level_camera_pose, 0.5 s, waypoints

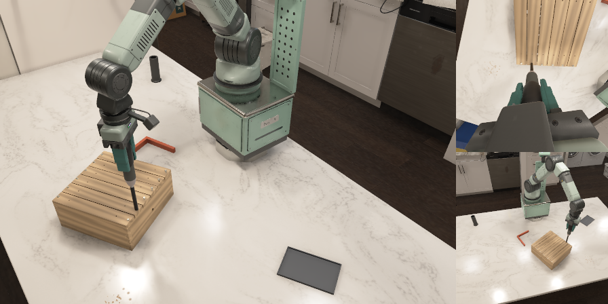R -247 639 773, 1 100 0, 16 0 99, 34. Camera 913, 0 62 78, 100 0 0
R438660443501600500516500599034

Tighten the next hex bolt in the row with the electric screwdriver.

R438661443501600500516500599000
